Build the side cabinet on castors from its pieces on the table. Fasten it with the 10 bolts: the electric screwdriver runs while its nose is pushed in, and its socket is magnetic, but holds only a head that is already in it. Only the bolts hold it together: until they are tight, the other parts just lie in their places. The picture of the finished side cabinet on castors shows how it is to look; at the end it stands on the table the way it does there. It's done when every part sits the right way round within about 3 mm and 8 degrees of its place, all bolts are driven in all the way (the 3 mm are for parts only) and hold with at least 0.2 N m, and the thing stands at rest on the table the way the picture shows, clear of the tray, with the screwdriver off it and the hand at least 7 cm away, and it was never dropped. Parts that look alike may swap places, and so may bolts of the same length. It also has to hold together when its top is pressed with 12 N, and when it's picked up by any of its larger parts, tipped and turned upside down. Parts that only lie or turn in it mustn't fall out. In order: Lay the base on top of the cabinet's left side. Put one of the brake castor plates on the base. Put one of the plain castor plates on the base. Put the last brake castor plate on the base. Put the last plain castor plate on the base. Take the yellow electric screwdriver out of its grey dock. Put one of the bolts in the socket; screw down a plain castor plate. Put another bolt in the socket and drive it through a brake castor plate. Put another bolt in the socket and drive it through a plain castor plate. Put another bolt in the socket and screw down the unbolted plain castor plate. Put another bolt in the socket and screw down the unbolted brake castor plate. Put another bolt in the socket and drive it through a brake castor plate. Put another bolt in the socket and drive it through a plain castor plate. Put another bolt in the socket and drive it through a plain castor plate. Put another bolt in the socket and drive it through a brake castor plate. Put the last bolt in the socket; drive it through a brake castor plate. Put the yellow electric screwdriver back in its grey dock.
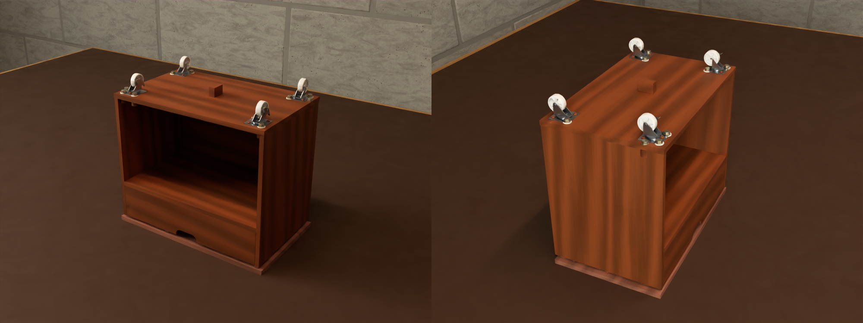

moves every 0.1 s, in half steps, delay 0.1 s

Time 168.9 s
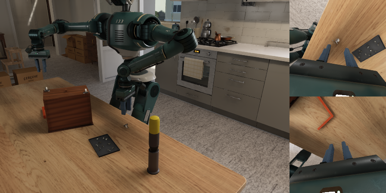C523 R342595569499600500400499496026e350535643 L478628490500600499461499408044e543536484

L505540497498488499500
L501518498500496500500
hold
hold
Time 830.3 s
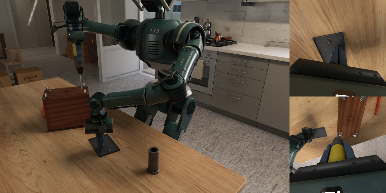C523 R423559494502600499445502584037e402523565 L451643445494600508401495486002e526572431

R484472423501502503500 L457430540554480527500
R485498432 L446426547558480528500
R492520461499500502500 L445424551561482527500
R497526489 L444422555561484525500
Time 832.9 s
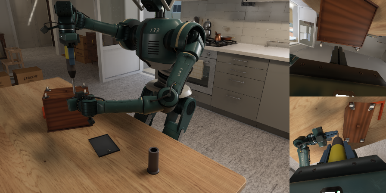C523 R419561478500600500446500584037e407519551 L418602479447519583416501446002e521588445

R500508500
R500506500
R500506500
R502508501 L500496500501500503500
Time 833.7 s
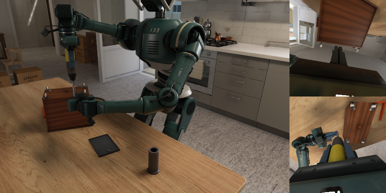C523 R419564478499600500446500584037e407521552 L418603479447519583416500446002e521588445

R500510500
R500508500
R500496500 L500500500500500500500
hold
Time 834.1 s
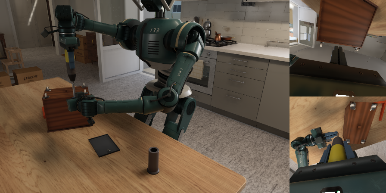C523 R419564478499600500446499584037e407521551 L418602479447519583416500446002e521588445

hold
hold
hold
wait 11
L500498500500500500514
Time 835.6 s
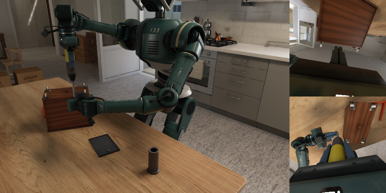C523 R419564478499600500446499584037e407521552 L418602479447519583416500446002e521588445

L500500500500500500510
hold
L502500501
hold
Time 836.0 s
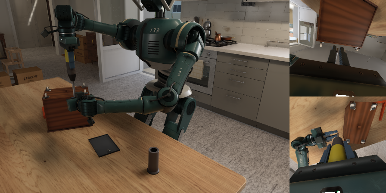C523 R419564478500600500446500584037e407521552 L418602479447519583416500446012e521588445

R502488501 L507500492
R504474501 L515496482
R491458508 L528500467493498489500
R471446518 L538510456482496477500
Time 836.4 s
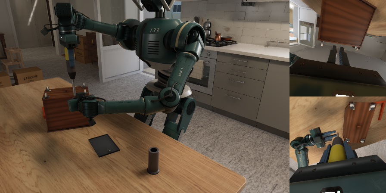C523 R419561479500600500446500584037e407520551 L420602476447520583416501446012e522588444

R446450535 L549524449472496465500
R428464552e487480552 L559540448466494457500
R417480559e486482561 L564552448462490456500
R415488558 L567558451462488456500
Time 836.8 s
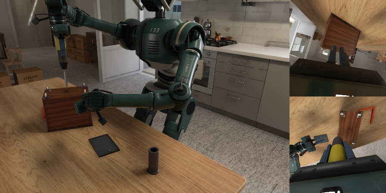C523 R406552488500600500446500584037e406516559 L432609465454552572420511441012e531580434

R415494558 L570560449462486456500
R415496558 L570560448461486458500
R420504558 L570558448459484459500
R425514553 L570558448458482461497
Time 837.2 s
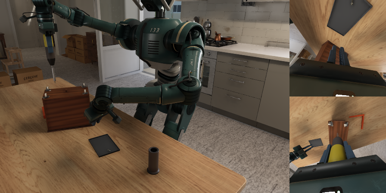C523 R387552500500600500446500584037e403517570 L447622453469582547432516428012e538571427

R447522539 L568562449458482463506
R475526519 L565566452457480465500
R496524505 L553564461460482468500
R504520501 L537556472466486474500
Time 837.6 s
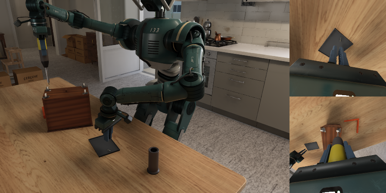C523 R378557507500600500446500584037e401520576 L462636442490598515447507416008e541567425

R502512501 L518542485476490484500
L506528494488494492500
R502498501 L503516499
hold
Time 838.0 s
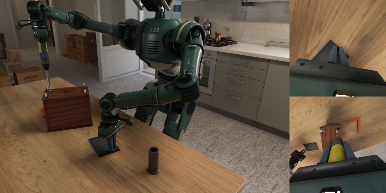C523 R378560508500600500446500584037e400522577 L466644439500600500453500412008e537569427

R502496501
hold
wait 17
R500498500
R501502498
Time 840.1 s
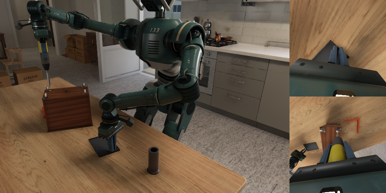C523 R378560508500600500446500584037e400522577 L466644439500600500453500412008e536569427

R499508496
R501510496
R503508499
R502506501
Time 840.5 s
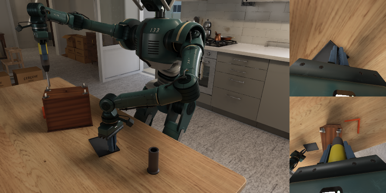C523 R378562507500600500446500584037e400522577 L466645439500600500453500412008e536569427

R499506502
R499504502
hold
hold
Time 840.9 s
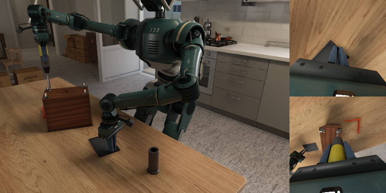C523 R378564507500600500446500584037e400523577 L466644439500600500453500412008e536569427

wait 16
R501498498
R499500497
hold
R500502500
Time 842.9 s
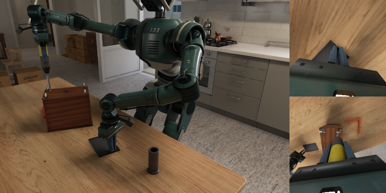C523 R378564507500600500446500584037e400523577 L466644439500600500453500412008e536569427

R500502500
R500504500
R500504500
R500504500
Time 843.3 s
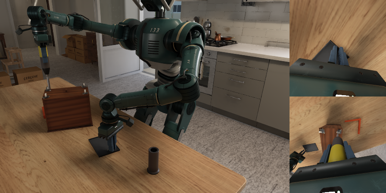C523 R378565507500600500446500584037e400524577 L466644439500600500453500412008e536569427

R500504500
R500504500
R500498500
hold
hold
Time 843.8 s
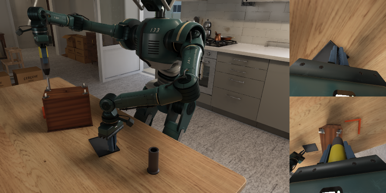C523 R378566507500600500446499584037e400524577 L466644439500600500453500412008e536569427

R500496500
hold
hold
hold
hold
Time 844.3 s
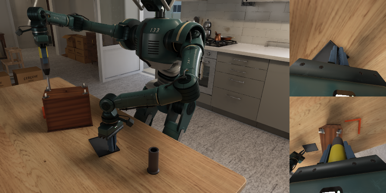C523 R378566507500600500446500584037e400524577 L466644439500600500453500412008e536569427

hold
R498496499
R500496500
R504498499
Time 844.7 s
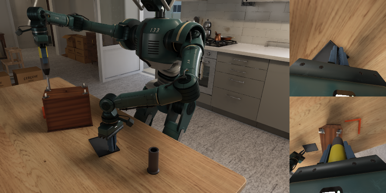C523 R378566507500600500446500584037e400524577 L466644439500600500453500412008e536569427

R504498501
R499498504
R497498501
hold
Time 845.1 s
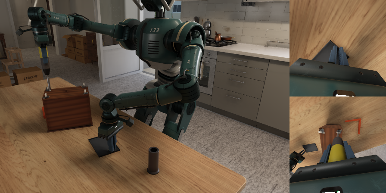C523 R378566507500600500446500584037e400524578 L466644439500600500453500412008e536569427

R501498498
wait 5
R500500500
R500504500
R498508499
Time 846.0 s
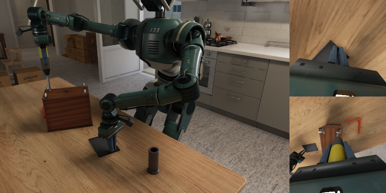C523 R378566507500600500446500584037e400524577 L466644439500600500453500412008e536569427

R498510499500502500500
hold
hold
R500508500
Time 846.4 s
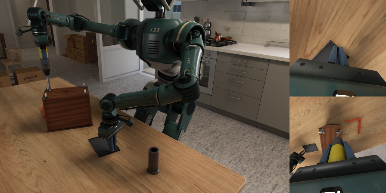C523 R378567507500600501446500584037e400525577 L466644439500600500453500412008e536569427

hold
hold
R498508499500502500500
hold
